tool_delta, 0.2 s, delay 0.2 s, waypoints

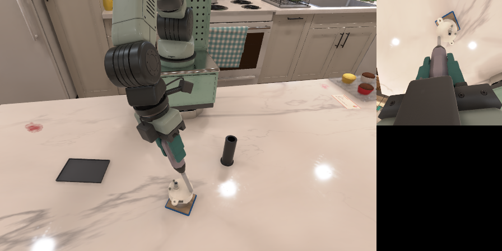R -27 371 353, 28 96 0, -74 22 64, 32. Camera 596, 1 63 77, 100 -2 0

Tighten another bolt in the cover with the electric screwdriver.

R510513485510492501484
